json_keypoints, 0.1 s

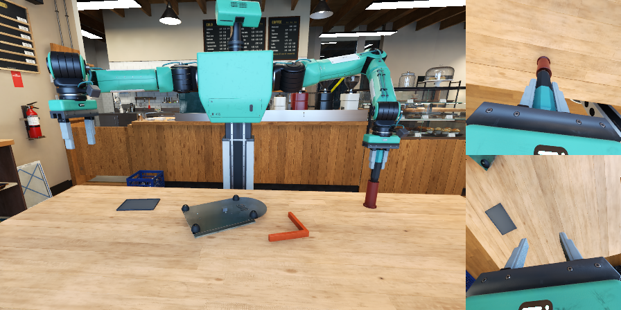R 545 -416 312, 0 0 -100, 99 -16 0, 60. L 263 564 174, -1 -1 -100, 1 -100 1, 28. Base. Camera 1146 82 431, -97 -9 -24, -9 100 -1
{"right": {"points": [545.3, -416.6, 431.7, 505.9, -410.1, 311.7, 584.9, -422.7, 311.7]}, "left": {"points": [264.4, 564.8, 293.6, 263.5, 540.0, 173.8, 263.2, 587.5, 173.4]}, "base": [0.0, 0.0, 0.000]}

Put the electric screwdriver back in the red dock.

{"right": {"points": [545.0, -417.3, 431.6, 505.7, -410.7, 311.6, 584.6, -423.3, 311.6]}, "left": {"points": [264.5, 564.8, 291.8, 263.6, 553.9, 171.9, 263.5, 573.9, 171.7]}}
